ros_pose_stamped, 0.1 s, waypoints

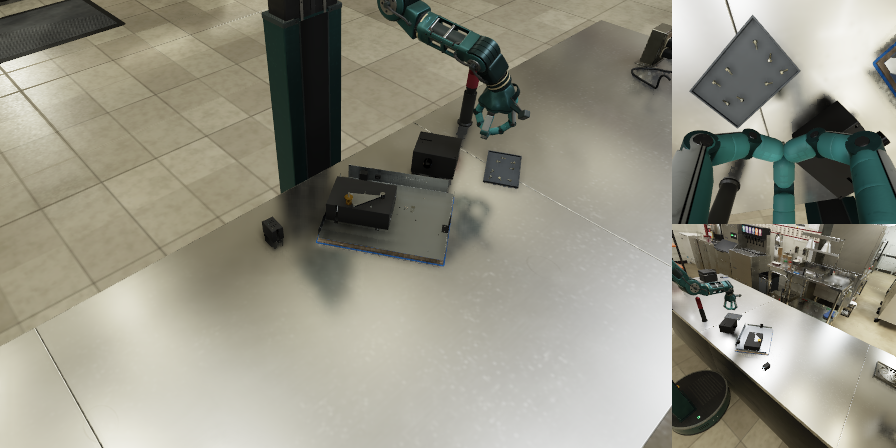R 541 93 119, -7 -1 -100, -67 -74 5, 1, tips 0 -9 135, 8 4 134, -7 4 134. Base. Camera 1154 -1002 932, -54 48 -69, 67 74 0
pose: {position: {x: 0.5408, y: 0.0931, z: 0.1191}, orientation: {x: 0.932, y: -0.360, z: -0.028, w: 0.018}}
gripper: {position: 0.0012}
thumb: {thumb_x: 0.0000, thumb_y: -0.0094, thumb_z: 0.1348}
index: {index_x: 0.0077, index_y: 0.0044, index_z: 0.1342}
middle: {middle_x: -0.0072, middle_y: 0.0042, middle_z: 0.1337}
base: {forward: 0.0000, left: 0.0000, turn_left: 0.000}

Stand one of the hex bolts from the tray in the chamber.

pose: {position: {x: 0.4815, y: 0.0555, z: 0.1066}, orientation: {x: 0.971, y: -0.227, z: -0.062, w: 0.039}}
gripper: {position: 0.0000}
thumb: {thumb_x: 0.0000, thumb_y: -0.0025, thumb_z: 0.1304}
index: {index_x: -0.0033, index_y: -0.0016, index_z: 0.1242}
middle: {middle_x: 0.0017, middle_y: -0.0013, middle_z: 0.1262}
base: {forward: 0.0004, left: 0.0000, turn_left: 0.001}
